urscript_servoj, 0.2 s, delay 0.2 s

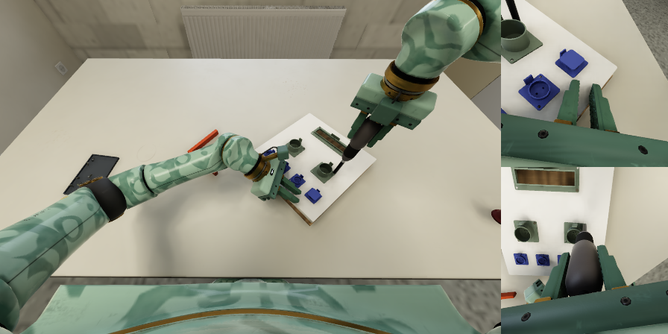R joints 124 56 -109 119 -111 101 -116, 446 -251 198, 0 0 -100, -57 -82 0, 34. L joints 56 17 -72 98 -112 66 -67, 370 -121 47, -28 -77 -58, -94 35 0, 15. Torso joints 247. Base. Head 0 58. Camera 174 0 507, 53 0 -85, 0 -100 0
servoj([2.1619, 0.9799, -1.8961, 2.0808, -1.9351, 1.7683, -2.0226]) # right
rq_move(176) # right
servoj([0.9821, 0.2918, -1.2489, 1.7070, -1.9561, 1.1456, -1.1704]) # left
rq_move(220) # left
set_torso([0.247])
set_base([0.000, 0.000, 0.0000])
set_head([0.0002, 1.0129])

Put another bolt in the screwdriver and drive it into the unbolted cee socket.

servoj([2.1487, 0.9800, -1.8987, 2.0783, -1.9408, 1.7554, -2.0183]) # right
rq_move(255) # right
servoj([0.9825, 0.2893, -1.2552, 1.6997, -1.9627, 1.1468, -1.1693]) # left
